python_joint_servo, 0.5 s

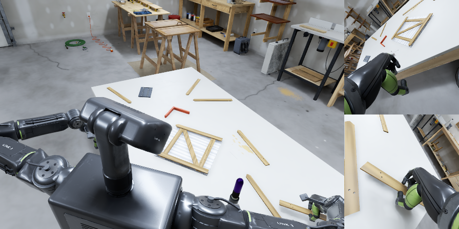R joints 62 84 -92 62 121 -31 -31, 416 -657 40, -4 0 -100, 99 -12 -4, 12, tips 17 28 107, 18 66 107, 7 45 63, -10 43 56, -22 42 51. L joints 106 85 -114 125 83 -46 7, 401 289 172, 0 0 -100, -82 57 0, 24, tips 16 -20 107, 16 -74 107, 6 -43 74, -10 -40 66, -21 -39 59. Torso joints 399. Base. Camera -279 -202 942, 78 20 -59, 28 -96 4
right.servo_j([1.078, 1.460, -1.598, 1.083, 2.115, -0.533, -0.547])
right.gripper.move(0.012)
right.move_thumb(0.017, 0.028, 0.107)
right.move_index(0.018, 0.066, 0.107)
right.move_middle(0.007, 0.045, 0.063)
right.move_ring(-0.010, 0.043, 0.056)
right.move_little(-0.022, 0.042, 0.051)
left.servo_j([1.858, 1.480, -1.985, 2.178, 1.444, -0.805, 0.122])
left.gripper.move(0.024)
left.move_thumb(0.016, -0.020, 0.107)
left.move_index(0.016, -0.074, 0.107)
left.move_middle(0.006, -0.043, 0.074)
left.move_ring(-0.010, -0.040, 0.066)
left.move_little(-0.021, -0.039, 0.059)
torso.move(0.399)
base.move(0.000, 0.000, 0.000)

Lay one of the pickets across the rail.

right.servo_j([1.021, 1.467, -1.486, 1.008, 2.461, -0.811, -1.108])
right.gripper.move(0.000)
right.move_thumb(0.017, 0.034, 0.104)
right.move_index(0.019, 0.060, 0.104)
right.move_little(-0.021, 0.042, 0.051)
left.move_thumb(0.016, -0.019, 0.107)
left.move_little(-0.021, -0.039, 0.060)
